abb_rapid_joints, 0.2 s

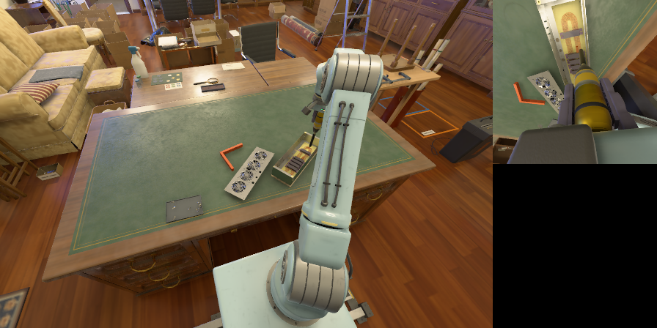R joints 31 43 -2 75 -18 72 1, 578 -321 1004, -1 1 -100, -81 -59 0, 33. Torso joints 540. Base. Camera 14 161 1524, 62 -20 -76, -30 -95 0
MoveAbsJ [30.9,43.5,-1.7,75.3,-18.3,71.8,0.8], vmax, fine, tool0;
g_MoveTo 32.5;
Set_torso [540.1];
Set_base [0.0,0.0,0.0];

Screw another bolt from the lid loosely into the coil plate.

MoveAbsJ [32.2,46.7,-2.1,69.5,-19.3,74.7,-1.5], vmax, fine, tool0;
g_MoveTo 0.0;
Set_base [0.0,0.2,0.0];
